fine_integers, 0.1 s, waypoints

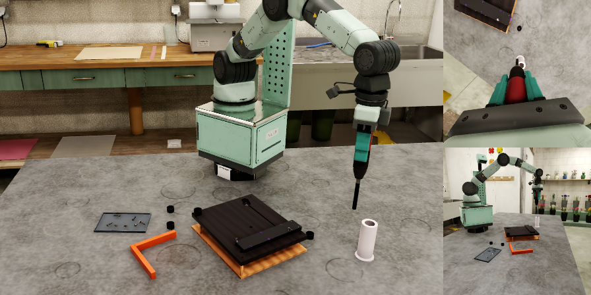R 224 521 297, -1 -1 -100, -97 -23 1, 34. Camera 1141 840 712, -71 -58 -40, -63 78 0
22404,52093,29659,24589,-19401,-3,3371

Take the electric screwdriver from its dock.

25532,46838,28890,19884,-24193,17,2372
